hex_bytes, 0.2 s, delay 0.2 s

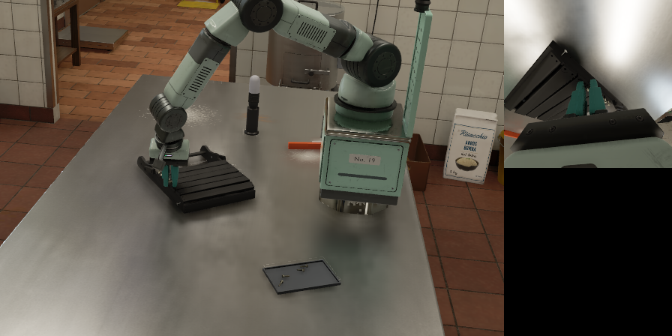R -163 816 1647, 0 95 30, -100 0 0, 11. Camera 874, 3 42 91, 100 -6 0

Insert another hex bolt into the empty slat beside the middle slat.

7F57F87888008087E0E16
